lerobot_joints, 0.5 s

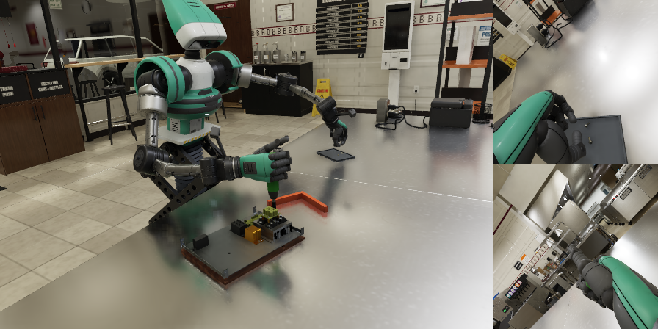R joints 23 30 9 82 112 -36 6, 646 -338 200, 49 87 3, 86 -49 12, 0, tips 66 95 80, 22 43 75, 5 41 74, -12 39 73, -29 45 75. L joints 81 37 -85 78 46 -102 123, 586 287 37, 0 0 -100, -13 -99 0, 5, tips 17 -33 106, 18 -61 108, 6 -43 74, -10 -40 66, -22 -39 60. Torso joints 209. Base. Camera 1034 -1159 484, -51 80 -32, 85 52 -6
{"right_j1.pos": 23.4, "right_j2.pos": 30.4, "right_j3.pos": 9.2, "right_j4.pos": 81.6, "right_j5.pos": 111.7, "right_j6.pos": -35.7, "right_j7.pos": 6.4, "right_grip.pos": 0, "right_thumb_x.pos": 65.5, "right_thumb_y.pos": 95.1, "right_thumb_z.pos": 80.1, "right_index_x.pos": 21.9, "right_index_y.pos": 42.7, "right_index_z.pos": 74.8, "right_middle_x.pos": 4.9, "right_middle_y.pos": 40.7, "right_middle_z.pos": 73.9, "right_ring_x.pos": -11.7, "right_ring_y.pos": 39.2, "right_ring_z.pos": 72.9, "right_little_x.pos": -28.7, "right_little_y.pos": 44.7, "right_little_z.pos": 74.8, "left_j1.pos": 81.2, "left_j2.pos": 37.4, "left_j3.pos": -84.8, "left_j4.pos": 77.9, "left_j5.pos": 46.3, "left_j6.pos": -101.8, "left_j7.pos": 122.6, "left_grip.pos": 5, "left_thumb_x.pos": 17.1, "left_thumb_y.pos": -32.8, "left_thumb_z.pos": 106.2, "left_index_x.pos": 18.2, "left_index_y.pos": -61.4, "left_index_z.pos": 107.9, "left_middle_x.pos": 6.3, "left_middle_y.pos": -43.4, "left_middle_z.pos": 74.2, "left_ring_x.pos": -10.0, "left_ring_y.pos": -40.1, "left_ring_z.pos": 66.1, "left_little_x.pos": -21.6, "left_little_y.pos": -39.5, "left_little_z.pos": 59.6, "t1.pos": 209.4, "forward.pos": 0.0, "left.pos": 0.0, "turn_left.pos": 0.0}

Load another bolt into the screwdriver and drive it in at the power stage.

{"right_j1.pos": 23.6, "right_j2.pos": 29.5, "right_j3.pos": 9.3, "right_j4.pos": 80.6, "right_j5.pos": 112.1, "right_j6.pos": -36.0, "right_j7.pos": 5.6, "right_grip.pos": 0, "right_thumb_x.pos": 64.5, "right_thumb_y.pos": 95.2, "right_thumb_z.pos": 80.4, "right_index_x.pos": 22.2, "right_index_y.pos": 44.1, "right_index_z.pos": 71.9, "right_middle_x.pos": 4.8, "right_middle_y.pos": 42.2, "right_middle_z.pos": 70.5, "right_ring_x.pos": -11.6, "right_ring_y.pos": 40.7, "right_ring_z.pos": 70.6, "right_little_x.pos": -28.8, "right_little_y.pos": 44.8, "right_little_z.pos": 74.0, "left_j1.pos": 81.3, "left_j2.pos": 37.2, "left_j3.pos": -84.8, "left_j4.pos": 77.7, "left_j5.pos": 46.3, "left_j6.pos": -101.8, "left_j7.pos": 122.5, "left_grip.pos": 5, "left_thumb_x.pos": 17.2, "left_thumb_y.pos": -32.6, "left_thumb_z.pos": 106.3, "left_index_x.pos": 18.2, "left_index_y.pos": -60.6, "left_index_z.pos": 107.7, "left_middle_x.pos": 6.3, "left_middle_y.pos": -43.0, "left_middle_z.pos": 74.0, "left_ring_x.pos": -9.9, "left_ring_y.pos": -40.3, "left_ring_z.pos": 65.8, "left_little_x.pos": -20.7, "left_little_y.pos": -39.6, "left_little_z.pos": 59.5, "t1.pos": 209.0, "forward.pos": 0.0, "left.pos": -0.2, "turn_left.pos": 0.0}
